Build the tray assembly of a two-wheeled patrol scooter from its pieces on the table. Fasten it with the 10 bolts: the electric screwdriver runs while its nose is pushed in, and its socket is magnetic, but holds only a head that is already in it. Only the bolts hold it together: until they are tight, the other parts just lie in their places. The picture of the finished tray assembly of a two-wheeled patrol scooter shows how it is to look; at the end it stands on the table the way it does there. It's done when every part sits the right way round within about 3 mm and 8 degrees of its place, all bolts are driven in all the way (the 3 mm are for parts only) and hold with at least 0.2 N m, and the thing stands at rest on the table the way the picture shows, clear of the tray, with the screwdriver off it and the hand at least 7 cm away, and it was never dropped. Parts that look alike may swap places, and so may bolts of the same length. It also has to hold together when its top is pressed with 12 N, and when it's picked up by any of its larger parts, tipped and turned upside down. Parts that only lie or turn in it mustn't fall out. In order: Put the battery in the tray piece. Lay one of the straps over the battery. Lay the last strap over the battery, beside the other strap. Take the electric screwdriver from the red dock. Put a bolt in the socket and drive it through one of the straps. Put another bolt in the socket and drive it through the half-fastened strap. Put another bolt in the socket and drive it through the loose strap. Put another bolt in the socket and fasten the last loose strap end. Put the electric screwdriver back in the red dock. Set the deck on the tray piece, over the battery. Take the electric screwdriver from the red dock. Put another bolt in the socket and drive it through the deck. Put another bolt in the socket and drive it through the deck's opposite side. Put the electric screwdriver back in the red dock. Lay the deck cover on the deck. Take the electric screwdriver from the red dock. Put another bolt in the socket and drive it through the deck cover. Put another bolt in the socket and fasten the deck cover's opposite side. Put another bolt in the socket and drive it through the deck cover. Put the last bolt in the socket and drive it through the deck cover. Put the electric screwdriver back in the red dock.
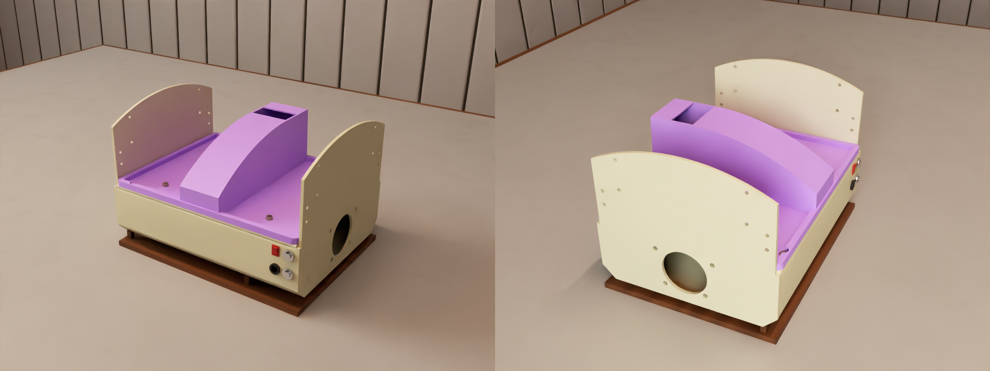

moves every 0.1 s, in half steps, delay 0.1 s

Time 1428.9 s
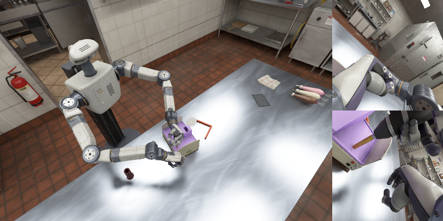C549 R503739348527589464593486535004t518533607i518561608m506544574r490540565l478539560e386700353 L494706368455501411411504545000t518471623i522459622m505459622r490461574l478463573e482690499

hold
hold
hold
hold
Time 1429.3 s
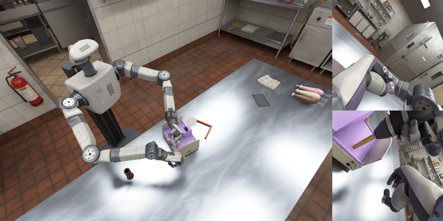C549 R503739348527589464593486535004t518533607i518561608m506544574r490540565l478539560e386700353 L494706368455501411411504545000t518471623i522459622m505459622r490461574l478463573e482690499

hold
hold
hold
hold
